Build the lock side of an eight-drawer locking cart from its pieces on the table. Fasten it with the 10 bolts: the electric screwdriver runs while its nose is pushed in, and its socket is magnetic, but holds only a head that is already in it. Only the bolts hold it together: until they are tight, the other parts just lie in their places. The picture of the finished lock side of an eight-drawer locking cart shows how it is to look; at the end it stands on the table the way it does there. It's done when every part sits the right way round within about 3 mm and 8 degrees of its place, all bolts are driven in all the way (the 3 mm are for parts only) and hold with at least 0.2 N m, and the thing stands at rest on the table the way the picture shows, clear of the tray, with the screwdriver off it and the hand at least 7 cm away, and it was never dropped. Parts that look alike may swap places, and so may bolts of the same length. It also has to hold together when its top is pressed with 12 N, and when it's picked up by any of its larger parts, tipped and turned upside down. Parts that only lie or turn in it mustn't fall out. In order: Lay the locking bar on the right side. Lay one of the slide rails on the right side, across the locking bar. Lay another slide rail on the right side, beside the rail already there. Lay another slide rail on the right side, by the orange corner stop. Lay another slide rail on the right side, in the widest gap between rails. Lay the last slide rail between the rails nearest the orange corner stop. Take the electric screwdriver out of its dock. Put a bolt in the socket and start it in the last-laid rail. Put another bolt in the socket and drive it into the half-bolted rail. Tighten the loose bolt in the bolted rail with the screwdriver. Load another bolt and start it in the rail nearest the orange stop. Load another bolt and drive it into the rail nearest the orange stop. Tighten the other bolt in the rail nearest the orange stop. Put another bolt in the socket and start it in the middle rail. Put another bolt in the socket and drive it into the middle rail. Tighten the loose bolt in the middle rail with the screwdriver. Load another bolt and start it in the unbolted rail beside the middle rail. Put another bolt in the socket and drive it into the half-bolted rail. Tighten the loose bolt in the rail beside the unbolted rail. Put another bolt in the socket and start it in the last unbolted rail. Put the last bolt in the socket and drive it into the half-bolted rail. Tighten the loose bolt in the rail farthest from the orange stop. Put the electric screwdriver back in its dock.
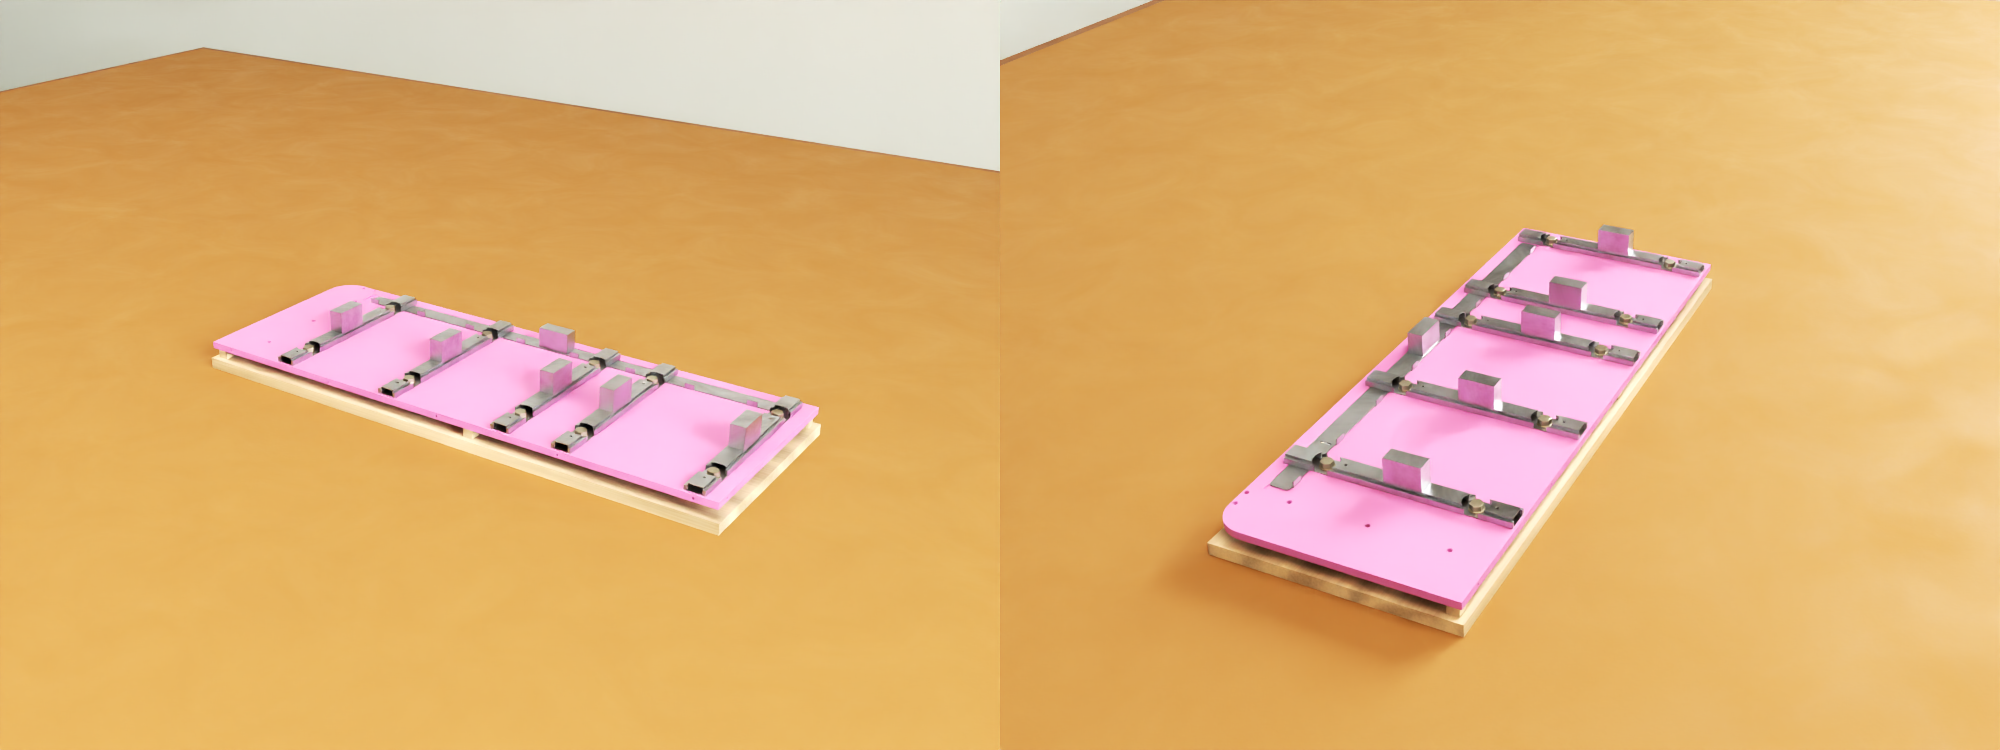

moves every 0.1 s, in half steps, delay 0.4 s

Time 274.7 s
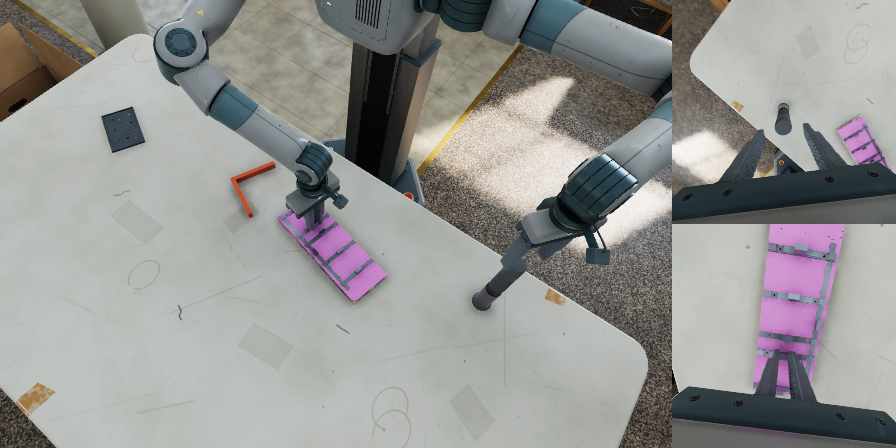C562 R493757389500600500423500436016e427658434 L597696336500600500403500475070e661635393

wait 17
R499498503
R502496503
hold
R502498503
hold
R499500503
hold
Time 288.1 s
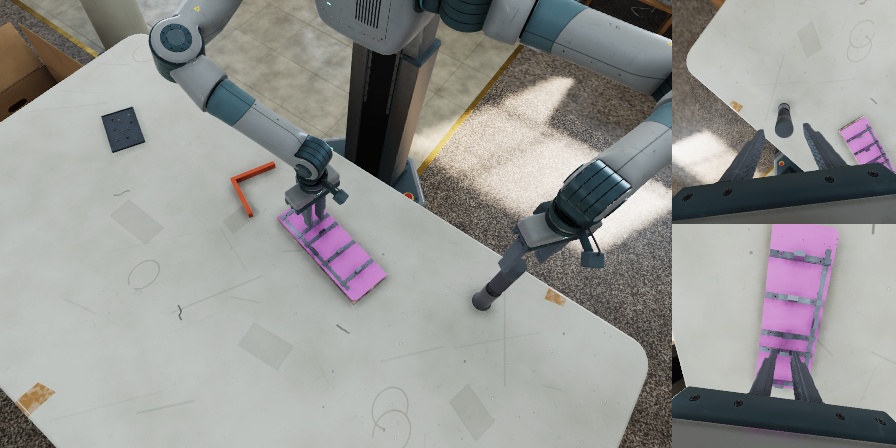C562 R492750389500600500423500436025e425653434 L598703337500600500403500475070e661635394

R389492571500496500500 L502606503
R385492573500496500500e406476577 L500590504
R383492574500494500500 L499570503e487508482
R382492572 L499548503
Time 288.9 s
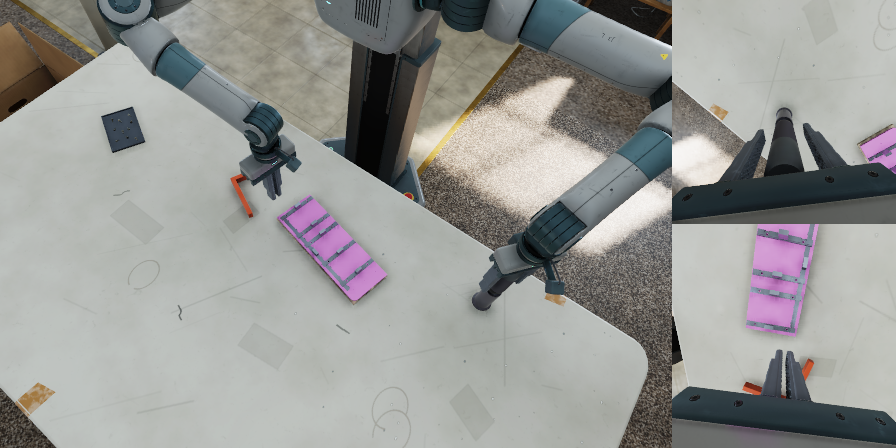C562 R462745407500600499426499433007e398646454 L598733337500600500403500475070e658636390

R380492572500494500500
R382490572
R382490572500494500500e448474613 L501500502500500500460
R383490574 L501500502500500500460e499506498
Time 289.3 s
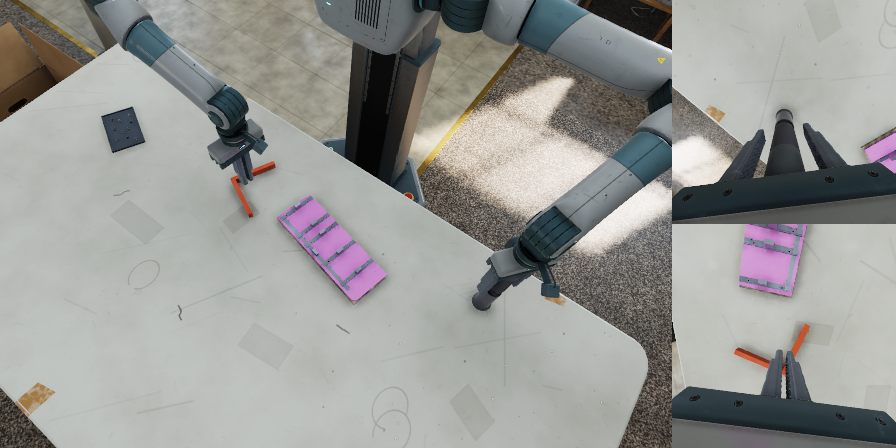C562 R443745418500600500428500431007e385643471 L598736337500600500403500475070e658636389

R383490574501494502500 L501500502500500500460
R383492574 L502502503499500498463
R385494573500496500500e473482613
R384494571500496500500
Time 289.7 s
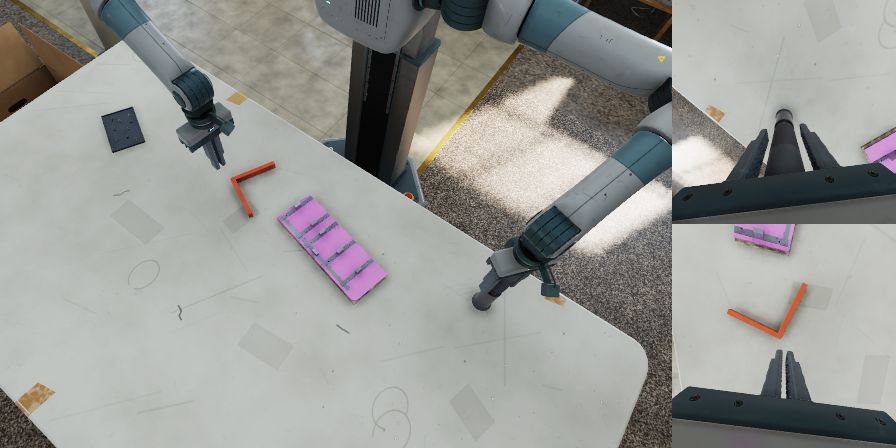C562 R422743431500600499430500428007e376639490 L598736337499600500403499475037e658635389

R382492572500494500500
R382492572
R382490572501496502500
R382492572501496502500e497490592
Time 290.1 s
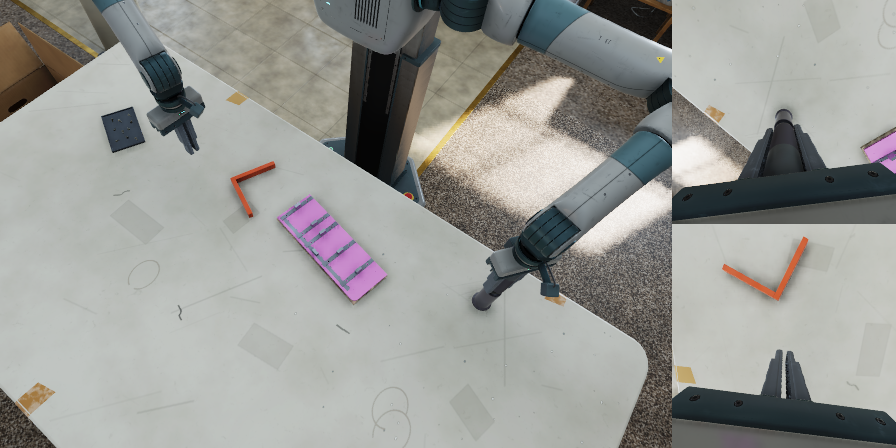C562 R403742442500600499432500427007e371636509 L598736337500600499403500475037e658636389

R385492573501496502500 Le499506498
R385492573500494500500e503492581
R386494575 Le499508498
R385490573501494502500e507494568
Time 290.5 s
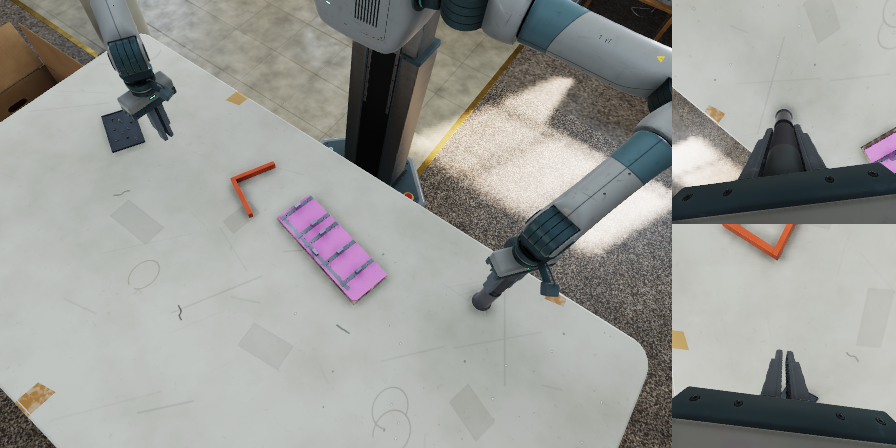C562 R385741453500600500434500425007e369635526 L598736337500600499403500475037e658636389

R385490573
R386488570501494502500
R388490569
R398492563500496500500
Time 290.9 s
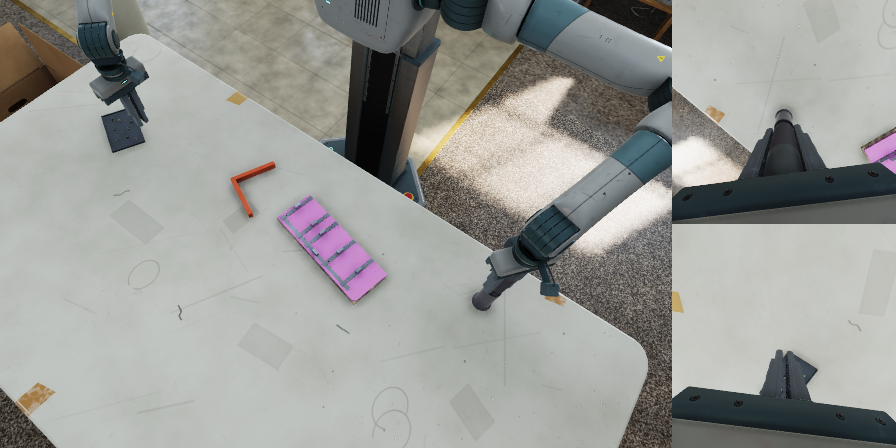C562 R366740465500600500436500423007e370634540 L598736337500600499403500475037e658636389

R414494554
R439494538
R461496525499498503500
hold
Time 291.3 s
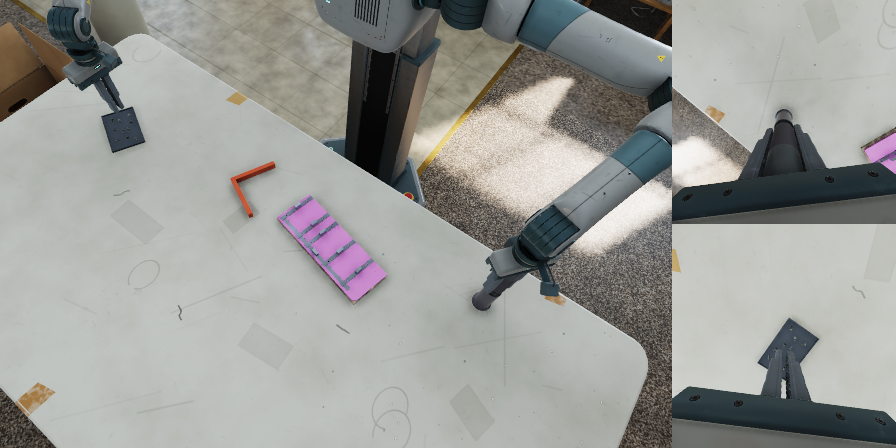C562 R350739474500600500438500421007e372635548 L598736337500600499403500475037e657635389

R492498507
hold
hold
hold
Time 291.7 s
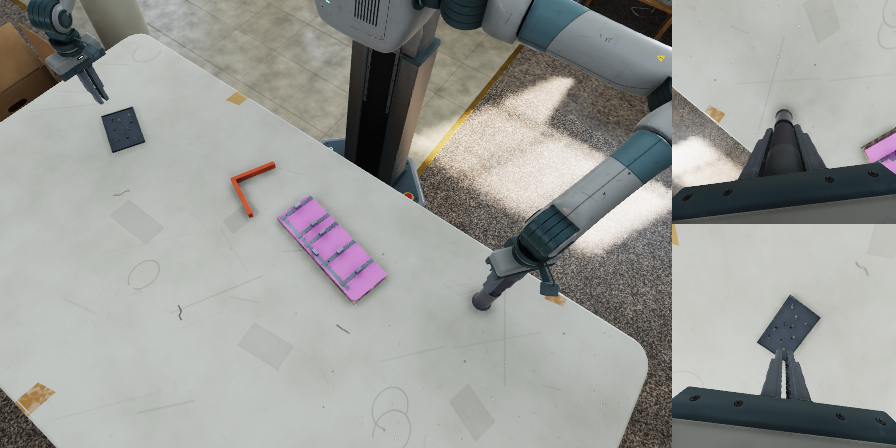C562 R342739479500600500439500421007e372635550 L598736337500600499403500475037e657635389

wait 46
R501498502500502500500 L502500503
R501502502500508500500 L502494503
R502508499500518500500e497496488 L502484503
R503518498500536500500 L504468502e507504508
R502528496500554500500e496504477 L502450503
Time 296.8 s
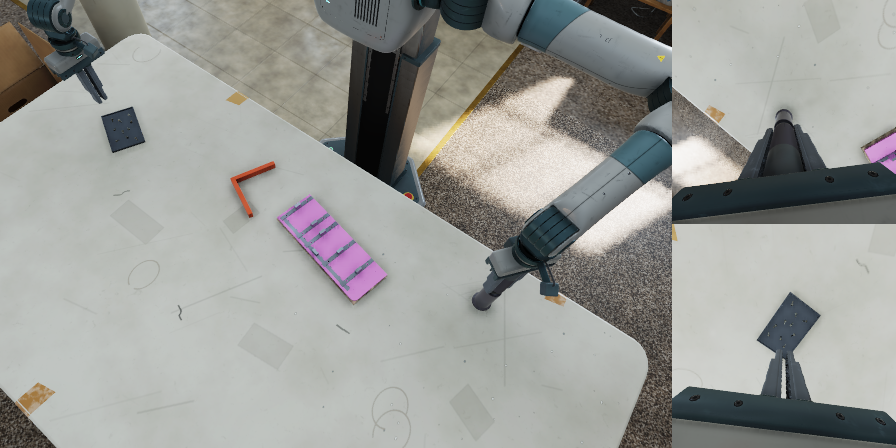C562 R341739479499600500439499421007e372635550 L598736337500600499403500475037e657635389

R505538497500572500500 L500432500e511506515
R505540493500584500500e495508471 L497416502
R508544493500588500500 L498402501e512506516
R508542493500586500500e495508471 L497388502
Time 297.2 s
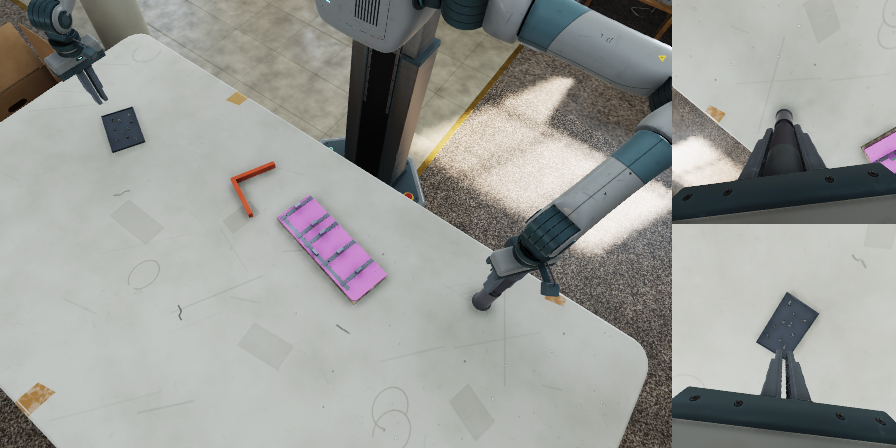C562 R342741479500600500427500432007e372636549 L598733337500600500403500475037e658635390

R507538496500574500500 L491386505500502500500
R505532497498558501500 L480394509500504500500
R502536499498538501500 L456414516500510500500
R501540502 L432438523500514500500
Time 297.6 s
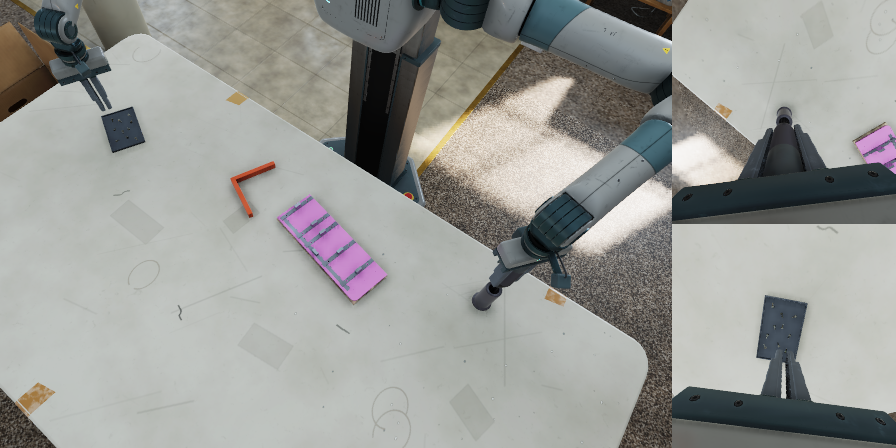C562 R342747477500600500406500466007e371638546 L598721337500600499403500475037e660634393

R501532502500508500500 L406460529500520500500
L387478533502524499500
R501506502500502500500 L378488536503528501500
L372494539501528502500
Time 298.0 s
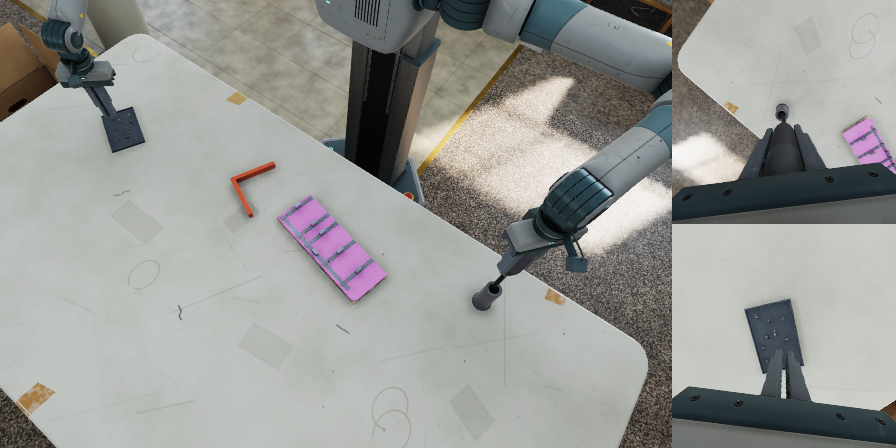C562 R343754477500600500400500498007e371640543 L592704339500600499402500479037e659634392

L372494539501528502500
L370496538501528502500
L368496539500528500500e400504415
L367496537500528500500
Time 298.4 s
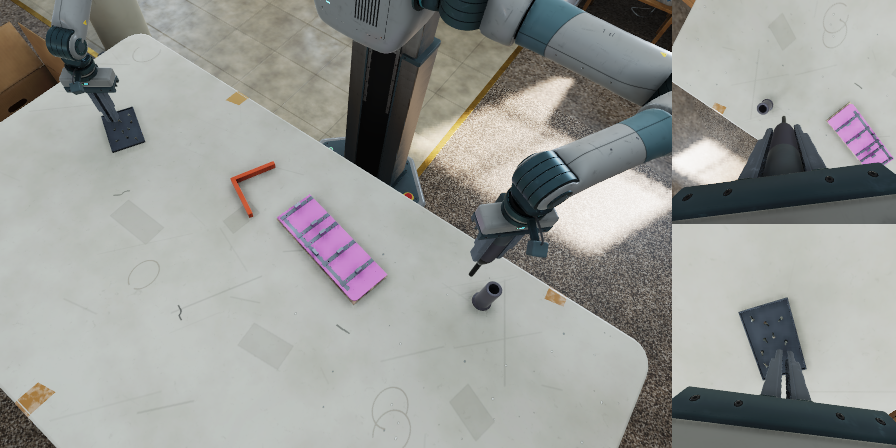C562 R343756476500600500400500499007e371641542 L574702343500600500400500493037e650635380

L365496538498528501500e384500419
R501500502 L366498540499528503500
L366498540499528503500
L369496541501528502500e368502435
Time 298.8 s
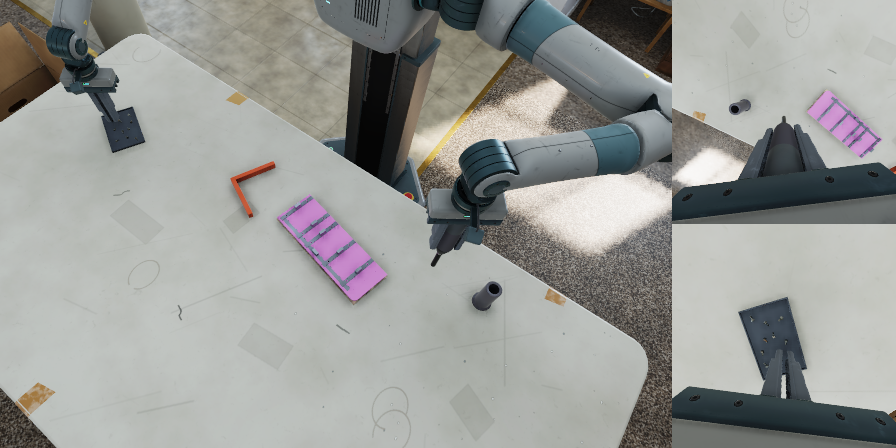C562 R343756477500600500400500499007e371640541 L552702349500600500400500509037e635636367

Re499504498 L368496539501528502500
L369496536500528500500
L369492536500528500500
L369494536500528500500
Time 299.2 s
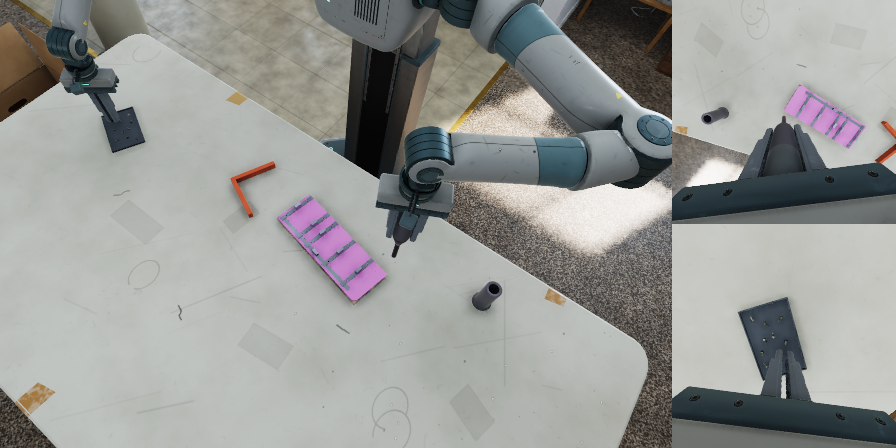C562 R343756477500600500400500499007e371640542 L534702355500600500403500522037e616637355

L368496539499528503500
L368496539499528503500
L369496541499528503500e356500491
L372494539501526502500
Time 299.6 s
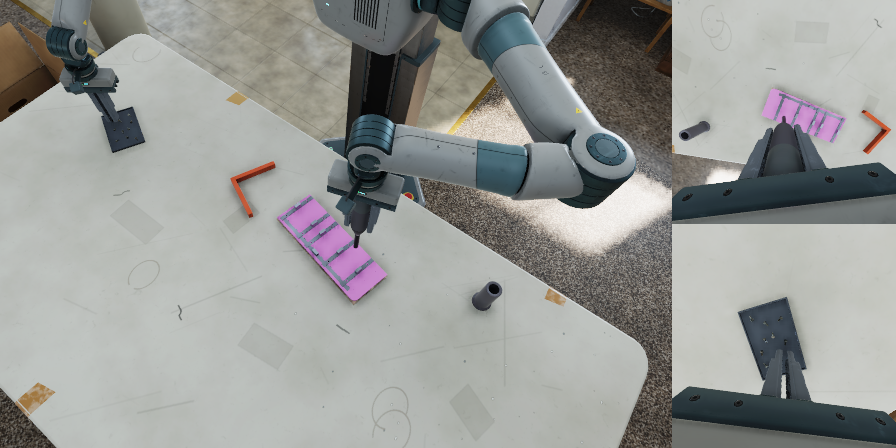C562 R343756477500600500400500500007e371641542 L512702360501600500407500537037e593637348

L384496535501524502500
L400494527499520503500
L428496519499516503500
L454496513
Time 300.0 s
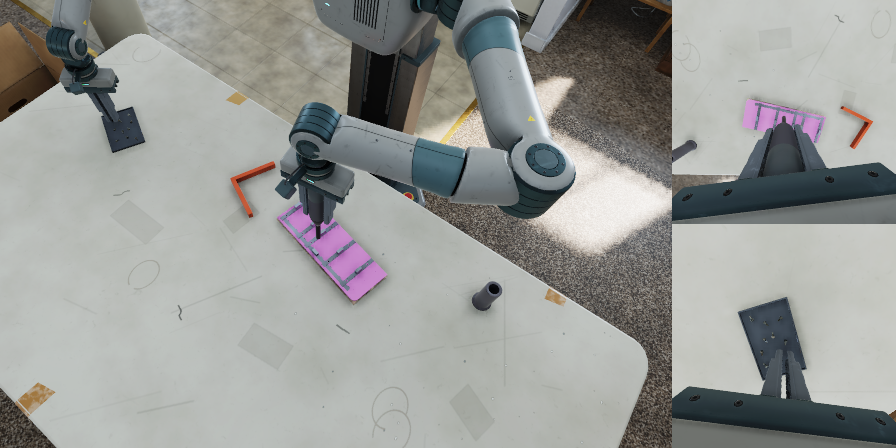C562 R343756477500600500400500499007e371641542 L491702366500600500414500551037e570637346

L476496507
hold
L497494502
hold
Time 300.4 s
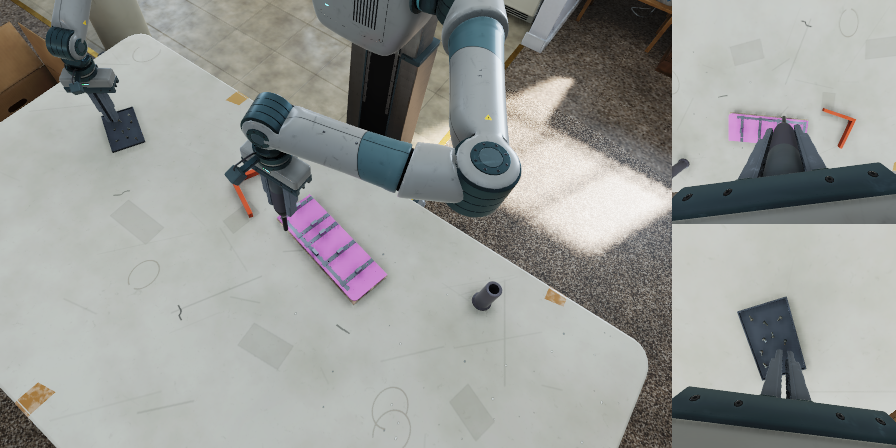C562 R343757477500600500400500499007e371641542 L474702371500600501421500561037e556638347

hold
hold
L503496501
hold
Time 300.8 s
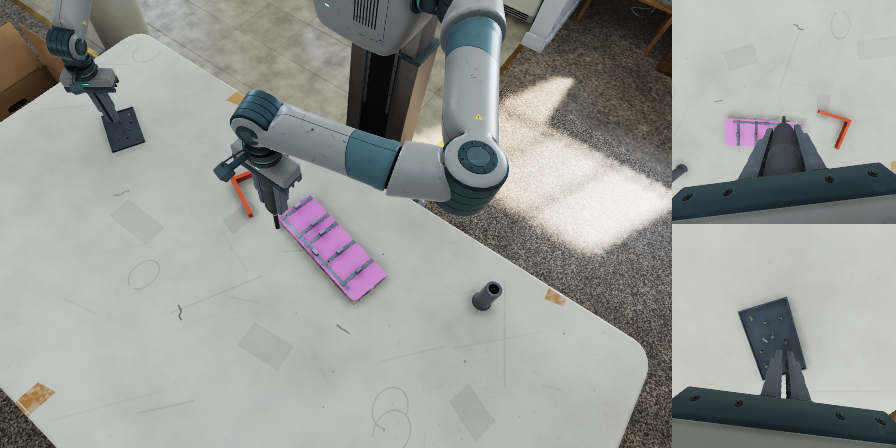C562 R343756477500600500400500499007e371641542 L472702371500600501421499561037e554638347

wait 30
R501502497500496500500
R501506495500490500500
R500512488500484500500
R500518488501482502500 L503496501500502500500
R500520488499486503500
